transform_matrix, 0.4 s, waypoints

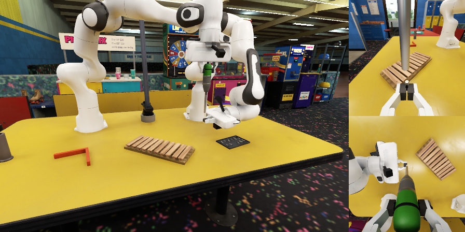R 462 196 366, 0 0 -100, 0 -100 0, 36. L 459 208 133, 0 -99 -10, -100 0 0, 2. Camera 1155 -174 401, -91 29 -30, 30 95 1
right matrix: 1.000 0.002 -0.001 0.462 0.002 -1.000 0.004 0.196 -0.001 -0.004 -1.000 0.366; gripper: 0.036
left matrix: 0.000 -1.000 -0.002 0.459 -0.105 0.002 -0.994 0.208 0.994 0.000 -0.105 0.133; gripper: 0.002

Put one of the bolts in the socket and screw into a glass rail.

right matrix: 1.000 0.002 -0.003 0.460 0.002 -1.000 0.004 0.197 -0.003 -0.004 -1.000 0.343; gripper: 0.000
left gripper: 0.003
